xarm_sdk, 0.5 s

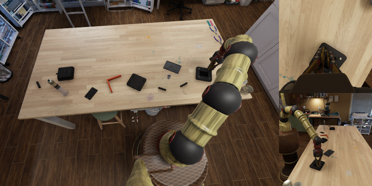R 626 -495 63, 1 -6 -100, -95 -30 1, 8. Base. Camera 40 180 964, 41 -4 -91, -9 -100 0
arm.set_servo_cartesian([625.8, -494.9, 63.2, 179.3, -3.7, -72.5])
arm.set_gripper_position(52)
base.move(0.0, 0.0, 0.0)

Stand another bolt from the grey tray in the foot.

arm.set_servo_cartesian([626.8, -493.4, 57.8, 179.3, -3.7, -72.5])
arm.set_gripper_position(36)
